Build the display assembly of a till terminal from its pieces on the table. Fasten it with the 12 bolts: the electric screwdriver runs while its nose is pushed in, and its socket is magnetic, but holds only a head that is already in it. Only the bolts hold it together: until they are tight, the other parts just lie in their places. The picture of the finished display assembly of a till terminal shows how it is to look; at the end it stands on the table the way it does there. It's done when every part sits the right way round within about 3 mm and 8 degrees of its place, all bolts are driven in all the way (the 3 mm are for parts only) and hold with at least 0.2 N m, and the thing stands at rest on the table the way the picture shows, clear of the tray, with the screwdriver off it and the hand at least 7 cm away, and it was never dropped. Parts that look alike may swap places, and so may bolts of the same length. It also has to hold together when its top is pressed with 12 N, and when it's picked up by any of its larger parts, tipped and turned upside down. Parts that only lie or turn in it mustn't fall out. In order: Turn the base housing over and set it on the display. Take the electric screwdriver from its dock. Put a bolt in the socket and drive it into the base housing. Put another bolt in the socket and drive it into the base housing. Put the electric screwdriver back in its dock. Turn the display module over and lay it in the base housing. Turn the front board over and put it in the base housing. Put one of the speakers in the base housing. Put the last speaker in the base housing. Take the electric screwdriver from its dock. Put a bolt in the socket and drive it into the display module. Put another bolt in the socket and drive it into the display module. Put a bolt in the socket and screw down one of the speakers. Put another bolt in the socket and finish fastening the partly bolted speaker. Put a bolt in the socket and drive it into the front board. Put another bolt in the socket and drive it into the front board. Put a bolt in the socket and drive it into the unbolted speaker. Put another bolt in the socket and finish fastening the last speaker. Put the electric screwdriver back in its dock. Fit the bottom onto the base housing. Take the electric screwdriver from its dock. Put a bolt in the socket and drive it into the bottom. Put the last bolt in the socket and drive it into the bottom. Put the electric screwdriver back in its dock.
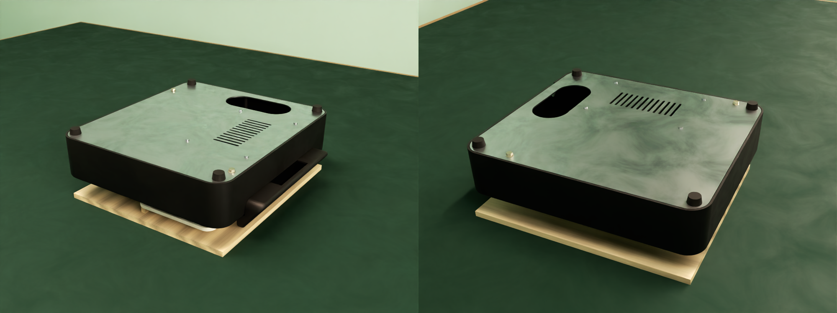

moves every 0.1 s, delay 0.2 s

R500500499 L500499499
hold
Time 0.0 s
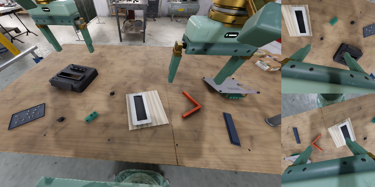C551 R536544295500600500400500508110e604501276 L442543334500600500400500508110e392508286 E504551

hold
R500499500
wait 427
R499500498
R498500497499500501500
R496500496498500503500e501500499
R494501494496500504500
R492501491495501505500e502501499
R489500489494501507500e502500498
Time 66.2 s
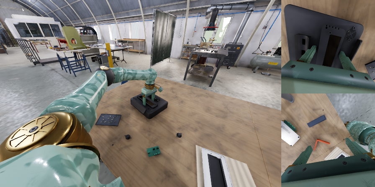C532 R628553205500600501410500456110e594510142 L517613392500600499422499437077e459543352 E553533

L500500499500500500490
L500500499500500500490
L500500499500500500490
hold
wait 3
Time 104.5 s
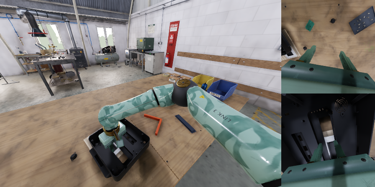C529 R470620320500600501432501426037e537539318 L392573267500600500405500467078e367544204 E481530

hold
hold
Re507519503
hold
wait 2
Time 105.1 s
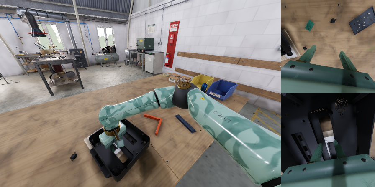C529 R470620320500600501432501426037e539542319 L392573267500600500405500467078e367543204 E481530

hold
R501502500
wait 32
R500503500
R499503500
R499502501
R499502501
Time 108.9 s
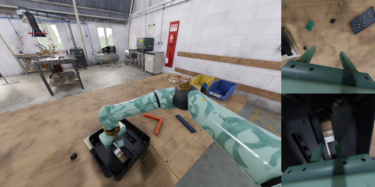C529 R470620320500600501432501426037e539544319 L392573267500600500405500467078e367544204 E481530

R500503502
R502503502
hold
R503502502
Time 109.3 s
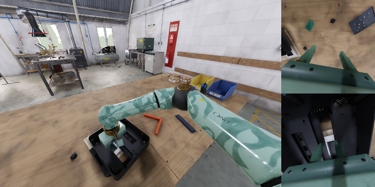C529 R470620321500600501432501426037e539544319 L392573267500600500405500467078e367544204 E481530

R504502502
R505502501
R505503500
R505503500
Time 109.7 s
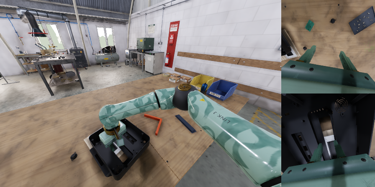C529 R470620321500600500433500426037e540544319 L392573267500600500405500467078e367544204 E481530

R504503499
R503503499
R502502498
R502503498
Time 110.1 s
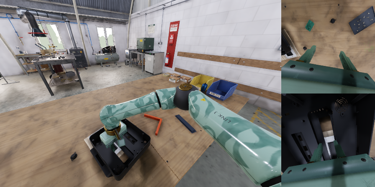C529 R471620320500600501433500426037e540544319 L392573267500600500405500467078e367544204 E481530

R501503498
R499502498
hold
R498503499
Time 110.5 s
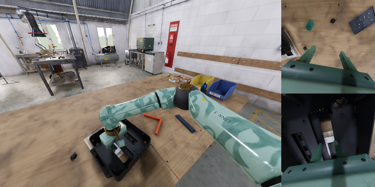C529 R471620320500600501433501426037e540543319 L392573267500600500405500467078e367544204 E481530

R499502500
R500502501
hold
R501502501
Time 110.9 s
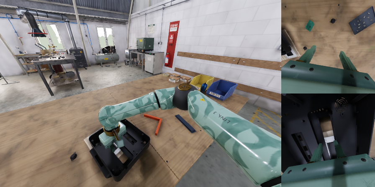C529 R470620320500600501432501426037e539543319 L392573267500600500405500467078e367544204 E481530

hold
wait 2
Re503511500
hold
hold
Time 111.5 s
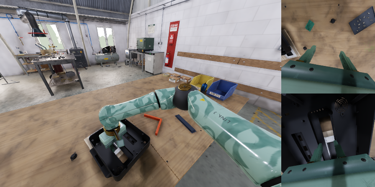C529 R470620320500600501432501426037e539544319 L392573267500600500405500467078e367544204 E481530

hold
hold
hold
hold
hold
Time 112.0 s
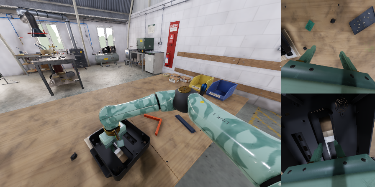C529 R470621321500600501432501427037e540546319 L392573267500600500405500467078e367544204 E481530

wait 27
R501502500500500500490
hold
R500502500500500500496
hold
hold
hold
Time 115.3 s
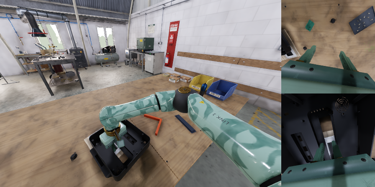C530 R470621320500600501432501427026e540547319 L392573267500600500405500467078e367544204 E481530

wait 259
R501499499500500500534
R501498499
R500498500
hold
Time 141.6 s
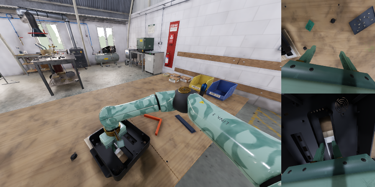C529 R470621320500600501432501427037e540547319 L392573267500600500405500467078e367544204 E481530

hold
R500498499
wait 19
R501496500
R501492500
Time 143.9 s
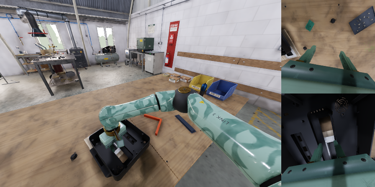C529 R470621320500600501432501427037e540547319 L392573267500600500405500467078e367544204 E481530

R501483500
R501475501
R504469505500502500500
R509468511500505500500
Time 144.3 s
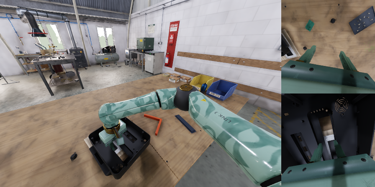C530 R470616321500600501432501426037e541544319 L392573267500600500405500467078e367544204 E481530

R516471519500509500500
R521476526500511500500
R521481528499512500500
R519485526499511499500
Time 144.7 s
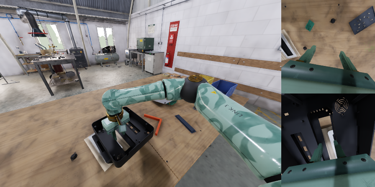C529 R475604327500600501426500433037e545537320 L392573267500600500405500467078e367544204 E481530

R514490519500508499500
R509493512501505500500
R504496505
R502498501500501500500
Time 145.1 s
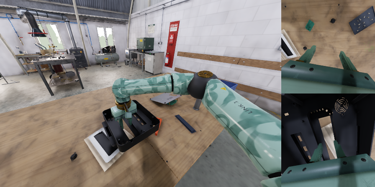C530 R482599337500600500417500444037e552533320 L392573267500600500405500467078e367544204 E481530

hold
R500499500
hold
hold
hold
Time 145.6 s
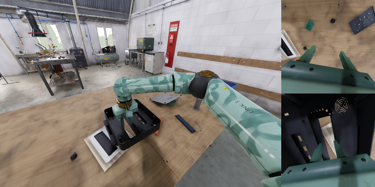C529 R483599338500600500416500446037e552533320 L392573267500600500405500467078e367544204 E481530

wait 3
B500500501
B500499503
B500498505
B500498507
B500498509
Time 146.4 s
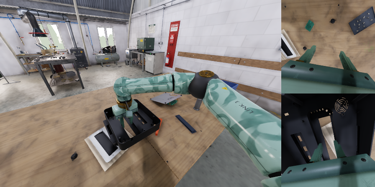C529 R483599338500600500416500445037e553533320 L392573267500600500405500467078e367544204 E481530

B501497511
B501496512
B500495514
B500495515
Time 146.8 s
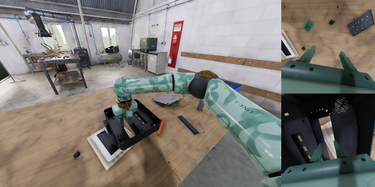C529 R483599338500600500416500445037e553533320 L392573267500600500405500467078e367544204 E481530

B501495516
B501495517
B500495518
B500495518
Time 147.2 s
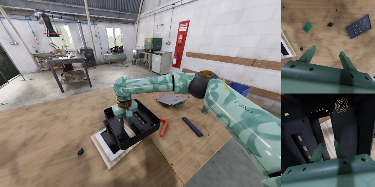C529 R483599338500600500416500445037e553533320 L392573267500600500405500467078e366544205 E481530

B501495517
B501495517
B500495516
B500495515
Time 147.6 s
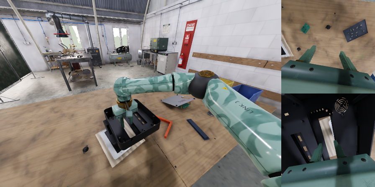C529 R483599338500600500416500445037e553533320 L392573267500600500405500467078e366544205 E481530

B501495514
B501496513
B500497512
B500497510
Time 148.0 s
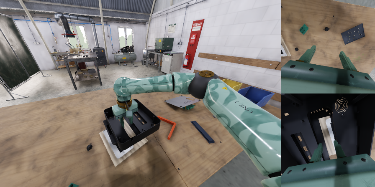C529 R483599338500600500416500445037e553533320 L392573267500600500405500467078e366544204 E481530

B500497508
B500498505
B500499503
hold
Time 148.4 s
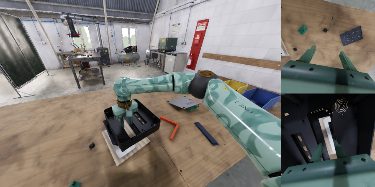C530 R483599338500600500416500445037e552533320 L392573267500600500405500467078e366544204 E481530

B500499504
B500498508
B501496512
B501496513
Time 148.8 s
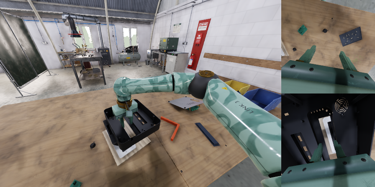C530 R483599338500600500416500445037e553533320 L392573267500600500405500467078e366544204 E481530

B500496512
B500497509
hold
hold
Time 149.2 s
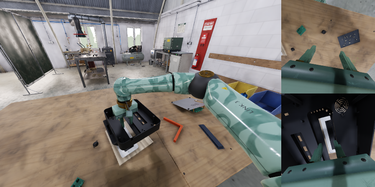C530 R483599338500600500416500445037e553533320 L392573267500600500405500467078e367544204 E481530

hold
hold
hold
hold
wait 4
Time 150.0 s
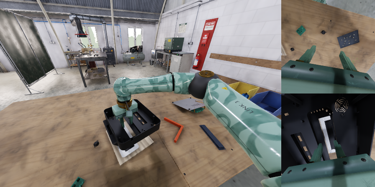C529 R483599338500600500416500445037e552533320 L392573267500600500405500467078e367544204 E481530

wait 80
R500501499
R500504499
R500508499
R500511499
R500511499
R500509499
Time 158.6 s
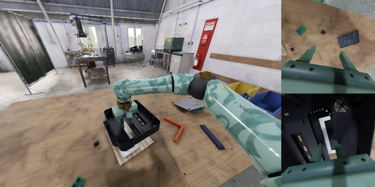C529 R483601338500600500416500445037e552534320 L392573267500600500405500467078e367544204 E481530

R501505499500499499500
hold
R500499499500500500500
hold
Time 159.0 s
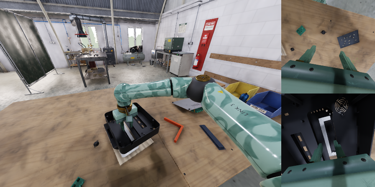C530 R483605337501600500416500445037e552537321 L392573267500600500405500467078e367544204 E481530

R501498500
R501498500
hold
hold
hold
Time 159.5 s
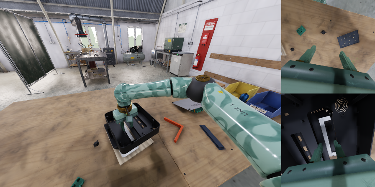C529 R483605337501600500416500445037e552537321 L392573267500600500405500467078e367544204 E481530

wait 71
R499501499
R496504500
R492509500
R488514500
R487518500
R489519500
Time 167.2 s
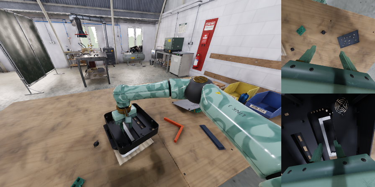C529 R481607338501600500416500445037e550538321 L392573267500600500405500467078e367544204 E481530

R494518500
R498515500
R499510500
R500506500
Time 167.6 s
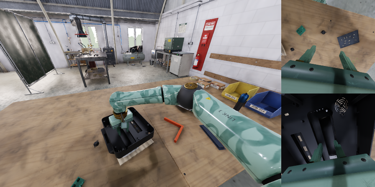C529 R476616338501600499417500445037e544544320 L392573267500600500405500467078e367544204 E481530

hold
hold
hold
hold
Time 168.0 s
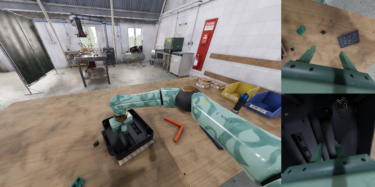C529 R476619338501600500416500445037e544546320 L392573267500600500405500467078e367544204 E481530

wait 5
R500501499
R501504499
R501505499
R501504500
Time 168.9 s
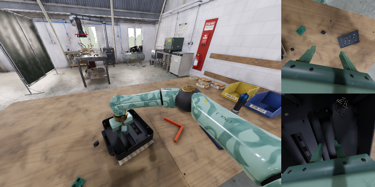C529 R476620338501600500416500445037e544546320 L392573267500600500405500467078e367544204 E481530

R500503500
R500504500
hold
hold
